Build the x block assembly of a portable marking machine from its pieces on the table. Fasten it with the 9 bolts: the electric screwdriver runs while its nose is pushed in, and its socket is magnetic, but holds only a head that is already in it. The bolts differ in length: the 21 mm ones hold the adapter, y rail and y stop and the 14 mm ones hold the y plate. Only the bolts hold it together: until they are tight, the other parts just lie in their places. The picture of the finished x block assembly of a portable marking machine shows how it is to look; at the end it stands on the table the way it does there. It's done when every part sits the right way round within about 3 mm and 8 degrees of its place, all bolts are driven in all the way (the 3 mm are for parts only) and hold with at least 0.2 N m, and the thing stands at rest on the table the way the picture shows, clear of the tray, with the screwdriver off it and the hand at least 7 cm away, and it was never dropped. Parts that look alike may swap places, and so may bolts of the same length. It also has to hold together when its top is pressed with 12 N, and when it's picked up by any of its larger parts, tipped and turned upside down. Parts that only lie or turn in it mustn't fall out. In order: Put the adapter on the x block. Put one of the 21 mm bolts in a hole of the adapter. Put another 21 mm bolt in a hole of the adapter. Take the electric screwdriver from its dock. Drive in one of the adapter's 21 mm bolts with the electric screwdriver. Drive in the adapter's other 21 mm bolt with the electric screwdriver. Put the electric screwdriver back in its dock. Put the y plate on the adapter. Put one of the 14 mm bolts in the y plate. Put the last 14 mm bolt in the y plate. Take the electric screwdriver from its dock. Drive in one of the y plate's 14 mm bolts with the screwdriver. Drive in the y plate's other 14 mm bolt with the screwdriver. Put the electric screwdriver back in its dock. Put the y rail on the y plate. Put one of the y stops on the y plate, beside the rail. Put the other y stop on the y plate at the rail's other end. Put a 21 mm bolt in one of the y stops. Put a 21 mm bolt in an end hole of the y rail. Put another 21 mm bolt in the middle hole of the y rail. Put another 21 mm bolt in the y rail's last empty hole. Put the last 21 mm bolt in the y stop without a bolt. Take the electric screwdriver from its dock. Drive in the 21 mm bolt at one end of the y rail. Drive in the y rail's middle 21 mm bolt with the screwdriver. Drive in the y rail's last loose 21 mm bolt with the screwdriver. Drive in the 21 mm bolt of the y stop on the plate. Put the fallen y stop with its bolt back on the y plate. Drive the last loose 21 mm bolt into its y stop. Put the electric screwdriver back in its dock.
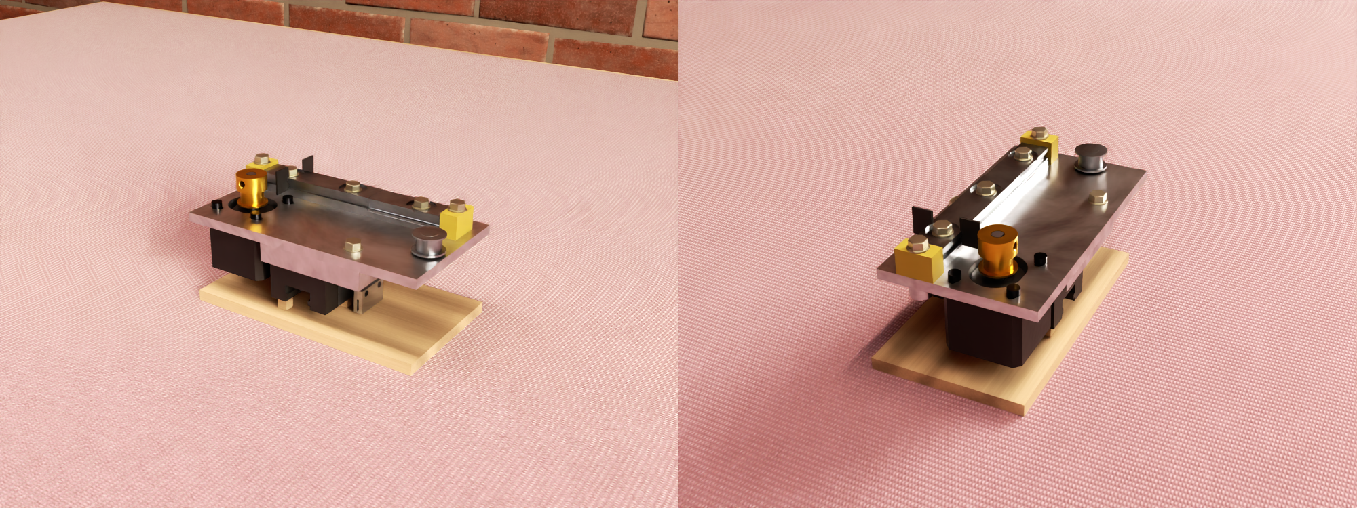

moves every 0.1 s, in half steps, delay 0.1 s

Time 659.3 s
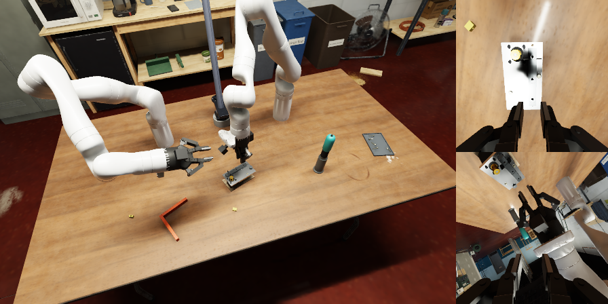C550 R471665384582537544477452584028e364593400 L502705410500600499446501584023e517578471

R409530482479454530500
R407534480477452529500
R407536480474452527500
R409536480474454523500e526502487
R413534477471456521500
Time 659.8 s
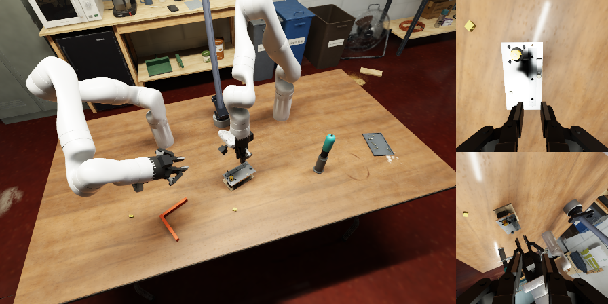C550 R448673379548565559455461580028e373593396 L502705410500600499446501584023e517578471

R417536476471456519500
R417538478468456516500e510486510
R415544479468456514500
R415548477465456510500
R420556476465456508500
